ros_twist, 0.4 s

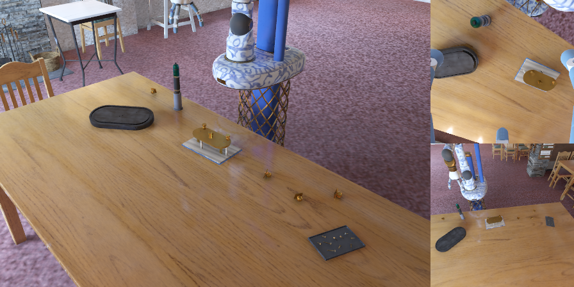R 396 -27 448, 0 0 -100, 2 100 0, 142, tips 0 -81 147, 70 40 147, -70 40 147. Base. Camera 1458 1300 933, -58 -61 -54, -73 69 0

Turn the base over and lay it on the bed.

twist: {linear: {x: 0.038, y: -0.067, z: -0.075}, angular: {x: 0.23, y: -0.16, z: -1.00}}
gripper: {position: 0.059}
thumb: {thumb_x: 0.000, thumb_y: 0.083, thumb_z: 0.010}
index: {index_x: -0.106, index_y: -0.061, index_z: 0.004}
middle: {middle_x: 0.106, middle_y: -0.061, middle_z: 0.004}
cmd_vel: {linear: {x: 0.000, y: 0.000}, angular: {z: 0.000}}
